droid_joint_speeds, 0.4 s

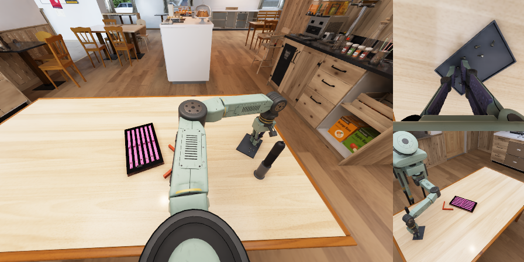R joints -5 95 94 83 84 86 92, 698 -345 22, 0 0 -100, -19 98 0, 10. Torso joints 599. Base. Head -2 45. Camera 237 -3 571, 71 -2 -71, -4 -100 0

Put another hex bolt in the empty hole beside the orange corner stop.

[0.00, -0.01, 0.01, 0.00, 0.01, -0.01, 0.00, 0.94, 0.000, 0.000, 0.000, 0.000, 0.00, 0.00]
